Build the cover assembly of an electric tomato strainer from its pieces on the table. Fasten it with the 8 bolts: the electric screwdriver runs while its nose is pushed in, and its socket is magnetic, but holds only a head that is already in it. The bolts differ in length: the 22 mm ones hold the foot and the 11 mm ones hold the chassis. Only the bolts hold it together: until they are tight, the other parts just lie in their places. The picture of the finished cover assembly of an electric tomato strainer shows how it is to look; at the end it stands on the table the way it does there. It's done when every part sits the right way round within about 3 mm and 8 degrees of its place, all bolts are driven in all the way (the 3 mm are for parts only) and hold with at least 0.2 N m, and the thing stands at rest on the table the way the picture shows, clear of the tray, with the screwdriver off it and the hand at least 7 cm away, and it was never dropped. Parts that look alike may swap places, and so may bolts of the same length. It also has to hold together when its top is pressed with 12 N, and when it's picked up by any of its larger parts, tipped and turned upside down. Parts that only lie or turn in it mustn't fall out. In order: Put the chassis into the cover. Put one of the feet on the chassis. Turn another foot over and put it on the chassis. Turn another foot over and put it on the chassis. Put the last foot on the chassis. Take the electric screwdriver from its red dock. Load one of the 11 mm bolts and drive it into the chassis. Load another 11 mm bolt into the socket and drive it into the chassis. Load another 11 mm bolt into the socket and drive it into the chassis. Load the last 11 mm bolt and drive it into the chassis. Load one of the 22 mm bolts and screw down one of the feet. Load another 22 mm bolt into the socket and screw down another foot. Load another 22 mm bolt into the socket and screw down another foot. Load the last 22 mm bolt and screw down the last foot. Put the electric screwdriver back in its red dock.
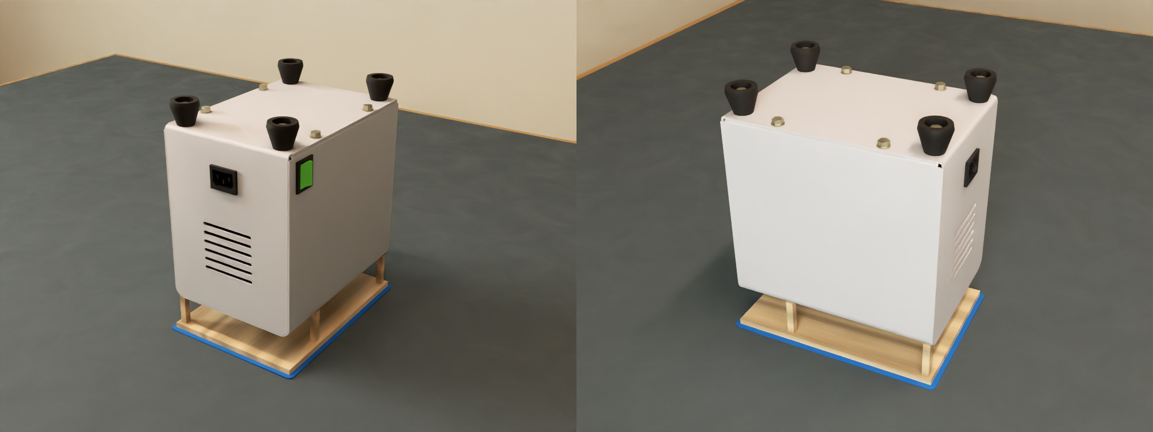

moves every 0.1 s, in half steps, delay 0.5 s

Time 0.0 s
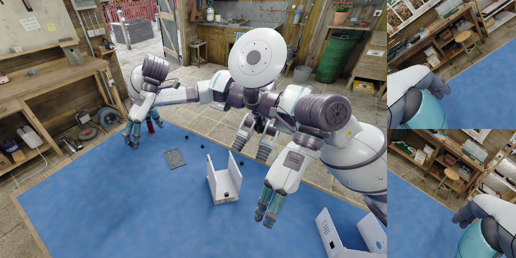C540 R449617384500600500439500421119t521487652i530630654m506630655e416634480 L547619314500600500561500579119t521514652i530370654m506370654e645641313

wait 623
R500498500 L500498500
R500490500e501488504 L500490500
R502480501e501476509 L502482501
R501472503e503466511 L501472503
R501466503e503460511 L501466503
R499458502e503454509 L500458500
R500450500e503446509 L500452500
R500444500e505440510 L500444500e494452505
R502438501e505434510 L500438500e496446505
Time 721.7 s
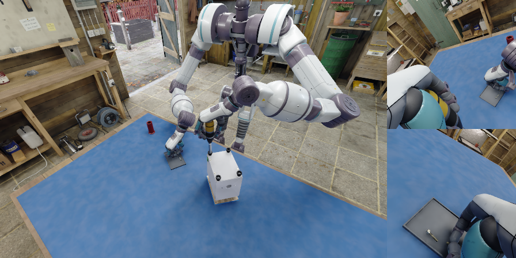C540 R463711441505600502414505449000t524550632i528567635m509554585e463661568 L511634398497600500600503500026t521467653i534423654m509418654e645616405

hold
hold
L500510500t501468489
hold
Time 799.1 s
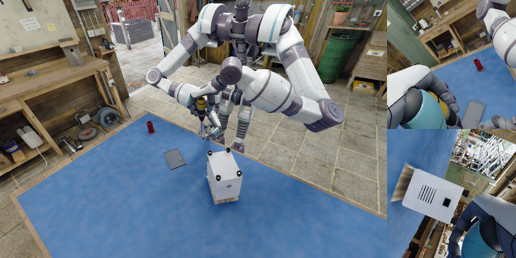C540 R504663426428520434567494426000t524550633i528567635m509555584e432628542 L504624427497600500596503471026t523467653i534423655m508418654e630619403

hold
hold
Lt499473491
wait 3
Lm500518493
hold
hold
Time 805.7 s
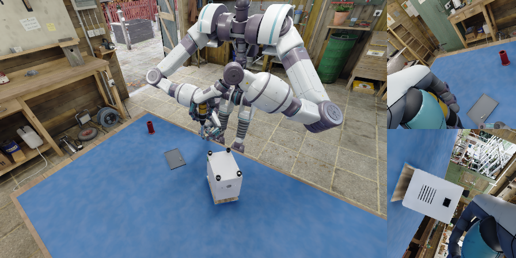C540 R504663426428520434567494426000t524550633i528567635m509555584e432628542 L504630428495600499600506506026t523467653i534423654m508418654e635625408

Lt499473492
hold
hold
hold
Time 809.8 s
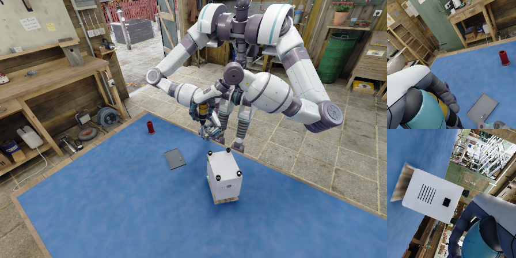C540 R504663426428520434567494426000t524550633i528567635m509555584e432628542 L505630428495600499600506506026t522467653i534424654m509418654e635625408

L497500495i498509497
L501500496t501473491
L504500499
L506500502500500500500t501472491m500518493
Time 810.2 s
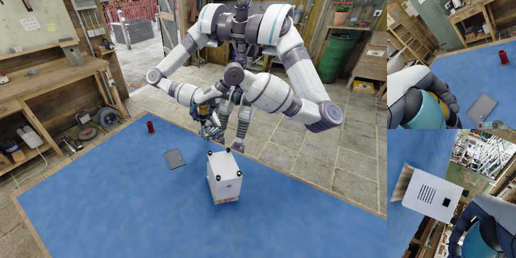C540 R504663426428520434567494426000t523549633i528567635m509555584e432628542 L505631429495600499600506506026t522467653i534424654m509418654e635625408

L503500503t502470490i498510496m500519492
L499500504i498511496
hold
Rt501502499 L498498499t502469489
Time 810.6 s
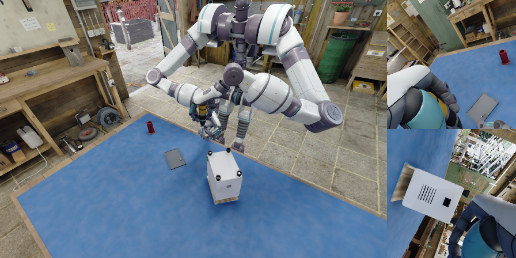C540 R504663426428520434567494426000t523549633i528567635m509555584e432628542 L505631428495600499600505506026t522467653i534424654m509418654e635625408

Lm498519492
hold
Lt502468489
hold
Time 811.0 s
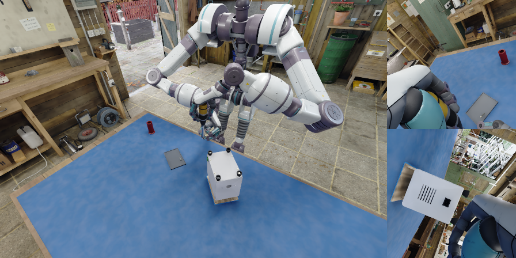C540 R504663426428520434567494426000t524549633i528567635m509555584e432628542 L505631428495600499600505506026t522467653i534424654m510418654e635625408

hold
hold
Lt501469490
hold
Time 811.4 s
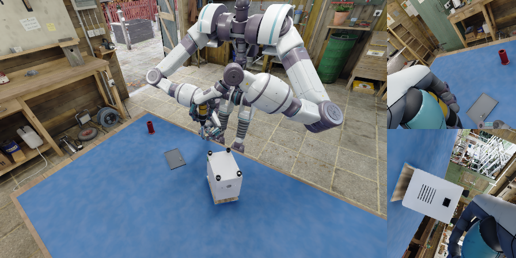C540 R504663426428520434567494426000t524549633i528566635m509555584e432628542 L505631428495600499600505506026t522467653i534424654m509418654e635625408

hold
R500502500 Lt501470490
R500508500
R500516500m500500499
R499520502 Li497510497
R499520502m500500498
R497522501
R498522499m500500498 Lt501471490
Rt500502499i500499500
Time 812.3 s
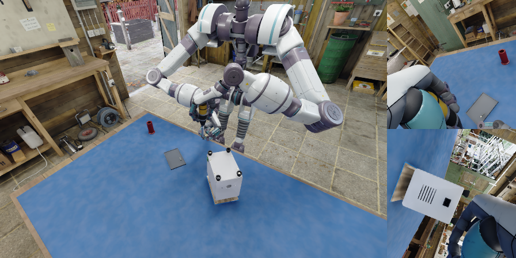C540 R504664426428520434567494426000t524549633i528566635m509555584e432629542 L505631428495600499600505506026t522467653i534424654m509418654e635625408

hold
hold
R500500500t500503499
hold
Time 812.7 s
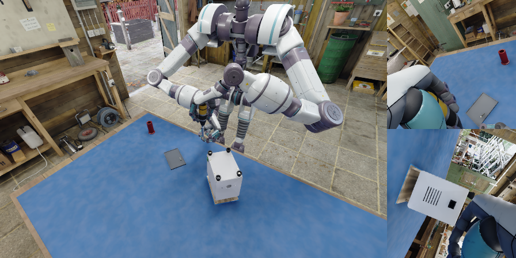C540 R503668426428520434567494426000t524550633i528565634m509555582e433630543 L505631428495600499600505506026t522467653i533423654m508418654e635625408

hold
Rm500500501
Lt500470490
hold
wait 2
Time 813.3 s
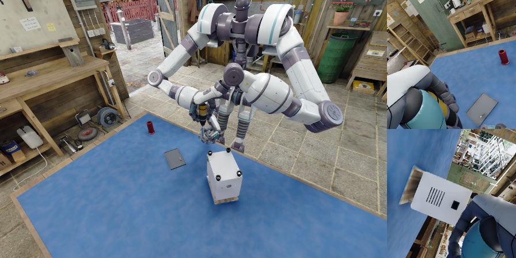C540 R503670426428520434567494426000t524550633i528565634m509555581e433631544 L505631428495600499600505506026t522467653i533423654m508418654e635625408

Lt500471491
hold
hold
hold
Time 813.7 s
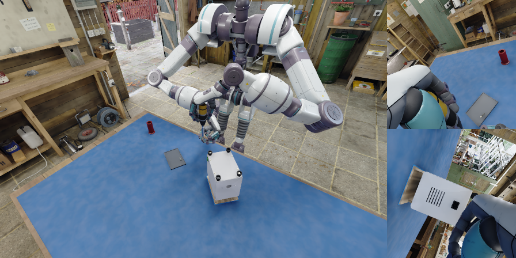C540 R503670426428520434567494426000t524551633i528565635m509555582e433631544 L505631428495600499600505506026t522467653i533423654m508418654e635625408

hold
Li499510497
Lm500518492
hold
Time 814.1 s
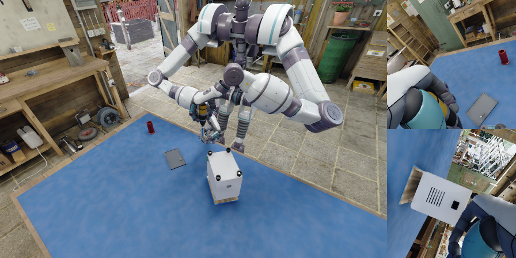C540 R503669426428520434567494426000t524551633i528565635m509555582e433631544 L505631428495600499600505506026t522467653i533423654m508418654e635625408

Lt500471491
Lt500472491i498509497
hold
Lt501472491
hold
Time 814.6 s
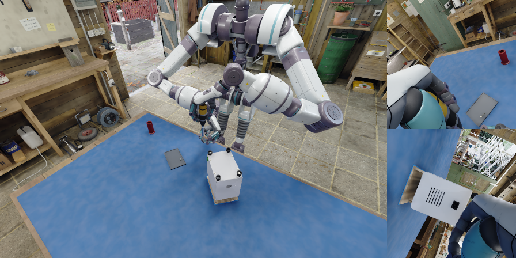C540 R503669426428520434567494426000t524551633i528565635m509555582e433631544 L505631428495600499600505506026t522467653i534424654m509418654e635625408

hold
hold
hold
hold
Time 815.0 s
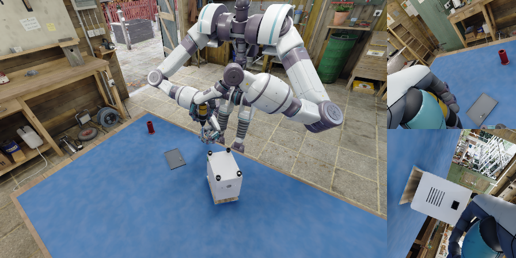C540 R503669426428520434567494426000t524551633i528565635m509555582e433631544 L505631428495600499600505506026t521467653i534424654m509418654e635625408

hold
hold
Lt502471491
hold
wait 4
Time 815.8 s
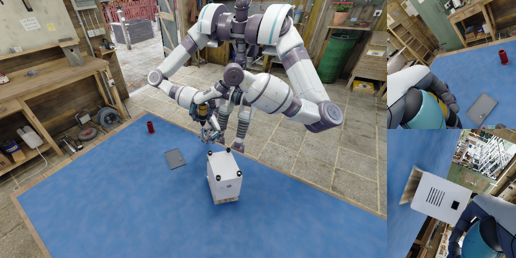C540 R503669426428520434567494426000t524551633i528565635m509555582e433631544 L505631428495600499600505506026t521467653i534424654m509418654e635625408

hold
hold
hold
hold
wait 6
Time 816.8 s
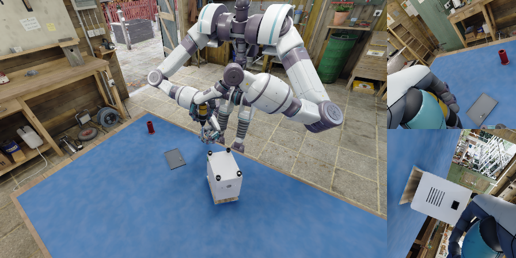C540 R503669426428520434567494426000t524551633i528565635m509555582e433631544 L505631428495600499600505506026t522467653i534424654m509418654e635625408

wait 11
R505504506500498500500 L503494499t502471491
R514510517501494498500t500499499i500502500m500500503e494496506 L506482495
R512516523504486495500t500496500i499506501m500501505 L514472488500496500500
R493518515507476492500t500494501i499507501m500500505 L530474478501494498500
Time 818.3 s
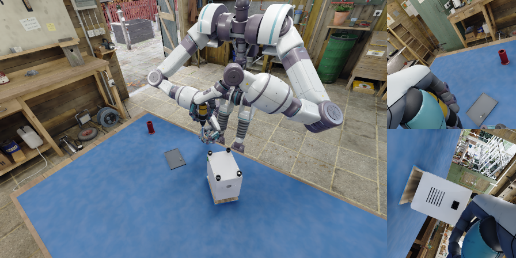C540 R503669426428520434567494426000t524551633i528565635m509555582e433631544 L505631428495600499600505506026t522467653i534424654m509418654e635625408

R477520507510470488500t500495501 L541478469501492498500
R468520502511466487500m500500503 L548480461500490500500
R466518500513466485500m500500503e450428539 L549480457501490498500
R465518499517466485500 L550478455501490498500
R464518495519468485500m500500503 L550474455501490498500
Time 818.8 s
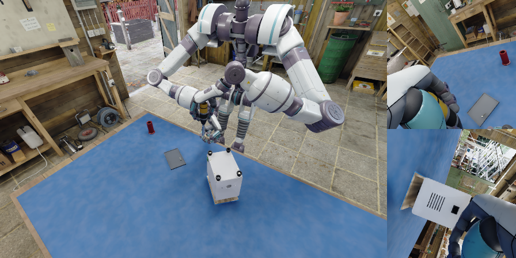C540 R505672428431522430570494429000t524550632i528567635m509555584e432630545 L506628427495600499600505507026t522467653i534424654m509418654e636624407

R462518494521468486500 L552476454499490497500
R462518494523470486500m500500502 L552476454499490497500
R464518495527472487500m500499502 L550476455501490498500
R466518494529474486500 L544486459500490500500
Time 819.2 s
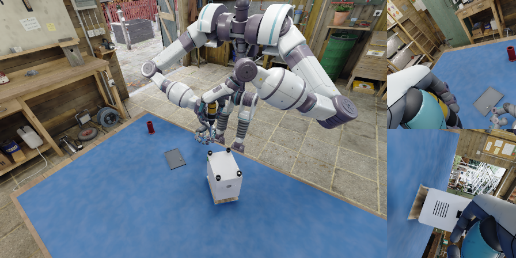C540 R500677429454534418585492449000t524545633i527572636m509555589e420613556 L517624418496600499599504514026t522467653i534424654m509418654e650616407

R467516492529476486500 L533508468500492500500
R468518490531478487500 L521526481
R466518487533480489500 L506526494
R465516485535482490500 L501518498
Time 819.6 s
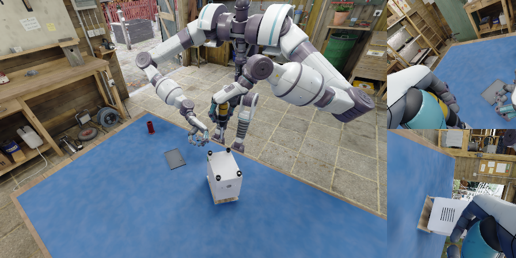C540 R493681428477551417594490467000t524544633i527572636m509555592e414603558 L528619408497600499598503522026t522467653i534424654m509418654e662607409

R466518489537484490500
R468518490537484490500e505458430
R469516490538486491500 L500496500
R469518490538488493500
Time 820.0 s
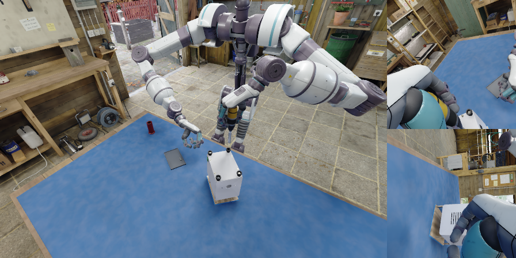C540 R488686428494566426597487480000t524544633i527572636m509554593e412595554 L534621402497600499596503526026t522467653i534424654m509418654e669605411

R471516487537488495500
R471518487540490494500
R471518487539492495500
R471520487539492495500
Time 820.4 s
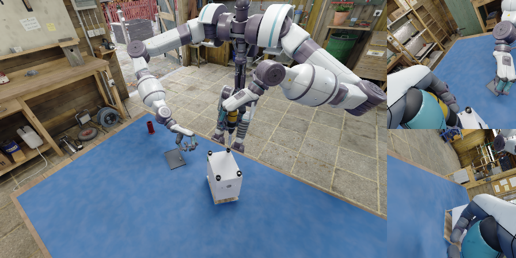C540 R482690426507582444598484489000t524544633i527572636m509554593e412585541 L534623402497600499596503526026t522467653i534424654m509418654e670605412

R472526489537492497500
R478534495530494497500
R487538500519496500500
R495534503510498501500
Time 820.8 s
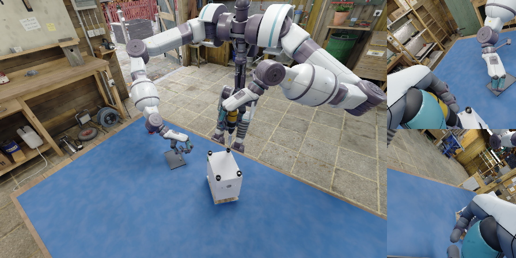C540 R475695425517595473598480492000t524544633i527572636m509554593e417580522 L534623402497600499596503526026t522467653i534424654m509418654e669605412

R499518504504500501500
hold
hold
hold
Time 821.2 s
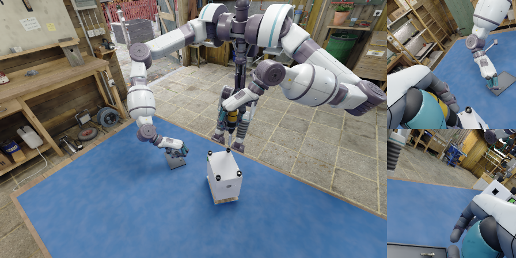C540 R470700425521598495597479493000t524544633i527572636m509554593e423583511 L534623402497600499596503526026t522467653i534424654m509418654e669605412

hold
hold
hold
hold
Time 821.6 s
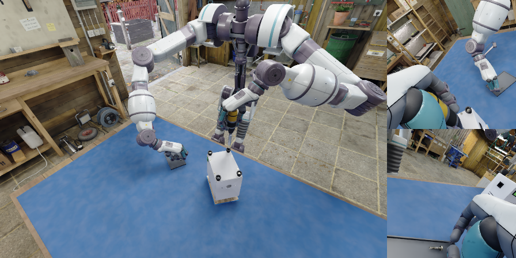C540 R470705426521598499598479492000t524544633i527572636m509554593e425586508 L534623402497600499596503526026t522467653i534424654m509418654e669605412

hold
hold
hold
hold
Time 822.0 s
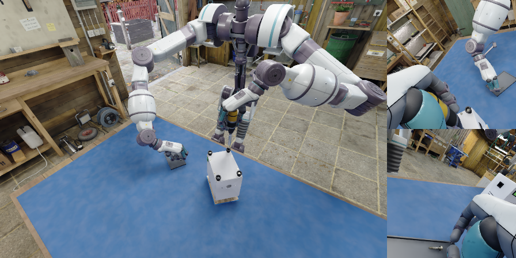C540 R470705426521598499598479492000t524544633i527572636m509554593e425586508 L534623402497600499596503526026t522467653i534424654m509418654e669605412

hold
hold
hold
hold
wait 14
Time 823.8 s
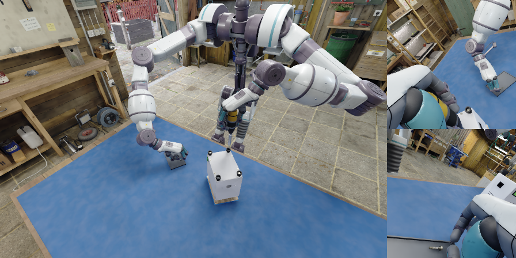C540 R470705426521598499598479492000t524544633i527572636m509554593e425586508 L534623402497600499596503526026t522467653i534424654m509418654e669605412

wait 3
Li498508497
hold
hold
Lt502470490i498509497
Lt502469490m499519492
Li498510497
Lt502468489
hold
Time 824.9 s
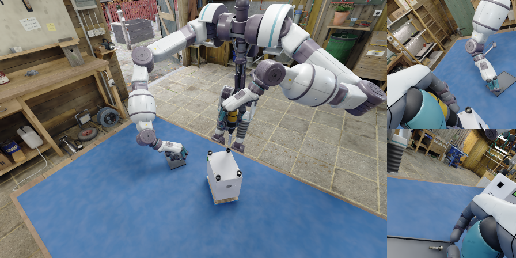C540 R470705426521598499598479492000t524544633i527572636m509554593e425586508 L534623402497600499596503526026t522467653i533423654m509418654e669605412

hold
hold
Lt501469490
hold
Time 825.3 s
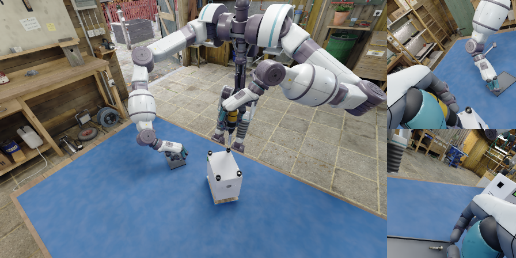C540 R470705426521598499598479492000t524544633i527572636m509554593e425586508 L534623402497600499596503526026t522467653i533423654m509418654e669605412

hold
hold
hold
Lt501470490
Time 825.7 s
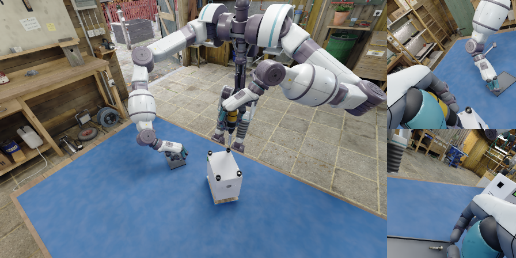C540 R470705426521598499598479492000t524544633i527572636m509554593e425586508 L534623402497600499596503526026t523467653i533423654m509418654e669605412

Li499510497
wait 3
Li498509497
Lt500470490
hold
Lt500471490
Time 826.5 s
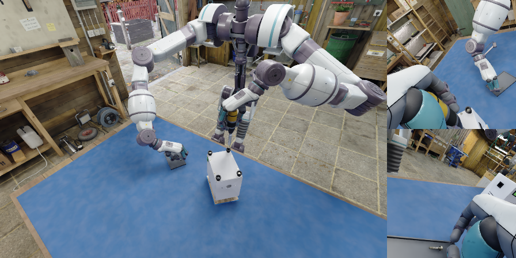C540 R470705426521598499598479492000t524544633i527572636m509554593e425586508 L534623402497600499596503526026t523467653i534423654m509418654e669605412

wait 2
Lt500470490
L499502502
L497508501
L497510501
L499508502
L499506502
L500506500
L500504500
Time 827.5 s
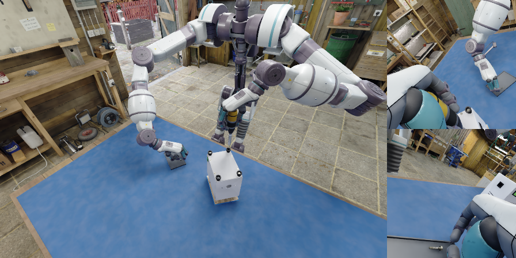C540 R470705426521598499598479492000t524544633i527572636m509554593e425586508 L534624402497600499596503526026t523467653i534423654m509418654e669605412

L500504500
L499504502
L497504501
L497502501
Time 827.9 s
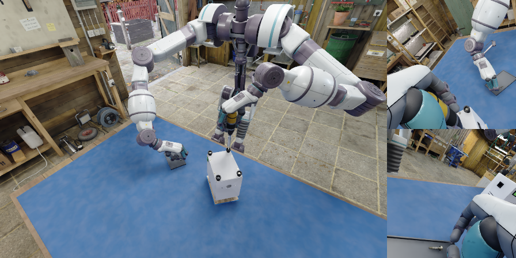C540 R470705426521598499598479492000t524544633i527572636m509554593e425586508 L534626402497600499596503526026t523467653i534423654m509418654e670606412

L500502500
L502504501
L502504501
L502504501
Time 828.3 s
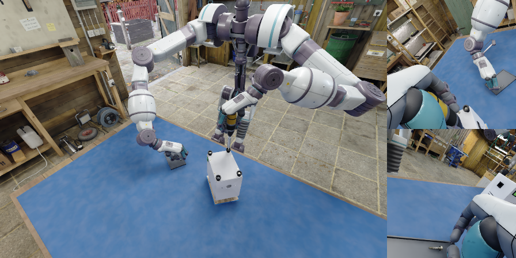C540 R470705426521598499598479492000t524544633i527572636m509554593e425586508 L534628402497600499596503526026t523467653i534423654m509418654e670607413

L500502500
L497504501
L497504501
hold
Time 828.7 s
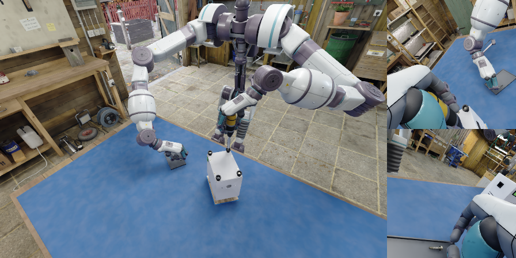C540 R470705426521598499598479492000t524544633i527572636m509554593e425586508 L533629402497600499596503526026t523467653i534423654m509418654e670607413

L500500500
L500502500
L500498500
hold
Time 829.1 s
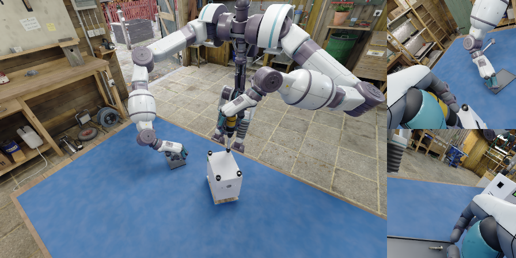C540 R470705426521598499598479492000t524544633i527572636m509554593e425586508 L533630402497600499596503526026t523467653i534423654m509418654e670608413

hold
hold
hold
hold
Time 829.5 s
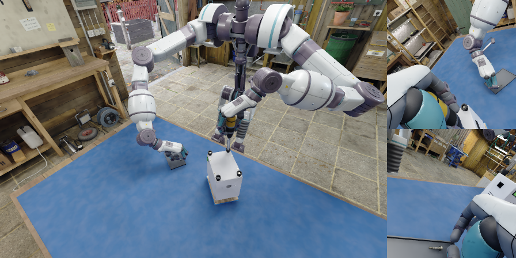C540 R470705426521598499598479492000t524544633i527572636m509554593e426586508 L533631402497600499596503526026t523467653i534424654m509418654e670608413

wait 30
Lt499471490
hold
L502498501
Lt500470490
L501498503
L499498502
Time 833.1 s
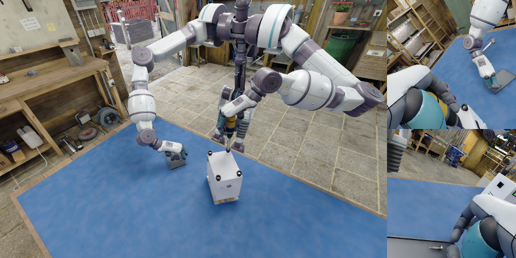C540 R470705426521598499598479492000t524544633i527572636m509554593e425586508 L533631402497600499596503526026t523467653i534424654m509418654e670608413

L497498501
L496498499
L499498497
hold
